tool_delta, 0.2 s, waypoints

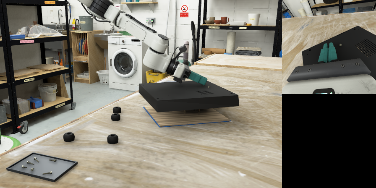R 256 253 1170, 91 39 -12, -13 0 -99, 6. Base. Camera 375, 0 26 97, 100 0 0

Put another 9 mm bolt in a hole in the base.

R500500500500500500515
